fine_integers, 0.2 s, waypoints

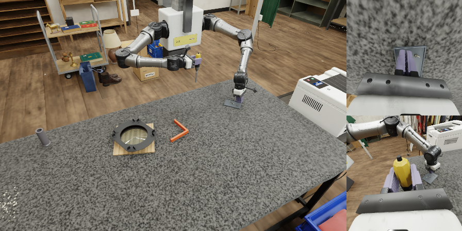R 477 -128 319, -1 100 -7, 100 1 0, 30. L 657 130 33, 16 8 -98, 45 -89 0, 3. Base. Camera 1556 -838 942, -68 34 -65, 44 90 0
47734,-12812,31850,-12584,-12645,-11642,2983,65660,13022,3335,-30036,-7152,-2692,265,0,0,0

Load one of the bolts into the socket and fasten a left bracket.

47760,-12808,31902,-12576,-12640,-11648,0,65761,12954,5954,-30037,-7156,-2682,0,-9,2,-3
